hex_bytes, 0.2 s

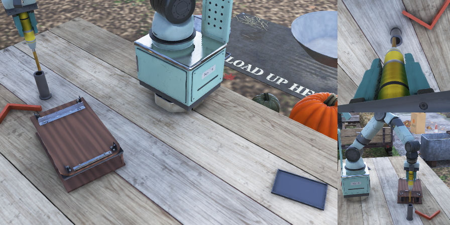R -482 575 1089, 0 100 0, -85 0 -52, 36. Camera 871, -1 66 75, 100 1 0

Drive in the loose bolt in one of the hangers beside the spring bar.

97E7817EB7FA7FF66DFC3
